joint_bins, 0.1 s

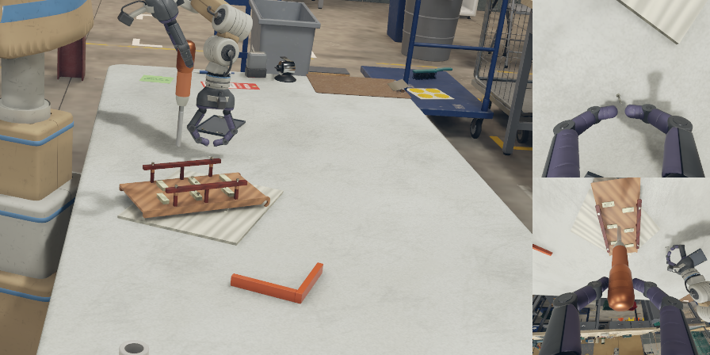R joints 119 41 -104 108 -61 10 39, 465 -186 327, 33 34 -88, -57 81 10, 29, tips 0 -24 145, 0 21 146. L joints 66 13 -79 60 -76 -19 161, 431 140 30, 0 -11 -99, -87 -50 5, 9, tips 0 13 130, 0 -12 130. Torso joints 533. Base. Camera 1026 -1787 739, -21 91 -36, 96 26 9

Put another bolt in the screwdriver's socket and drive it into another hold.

129 127 128 127 126 128 128 28 128 128 128 128 128 128 129 123 126 121 126 126 130 18 128 128 128 128 128 128 128 128 128 128
